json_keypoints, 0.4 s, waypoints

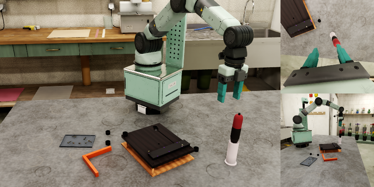R 231 522 298, -1 -1 -100, -88 47 0, 60. Camera 1141 840 712, -71 -58 -40, -63 78 0
{"arm": {"points": [231.7, 523.1, 418.3, 266.1, 502.7, 298.3, 195.7, 540.6, 298.3]}}

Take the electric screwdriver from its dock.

{"arm": {"points": [203.5, 558.9, 383.4, 240.5, 544.7, 263.3, 164.9, 570.7, 263.5]}}
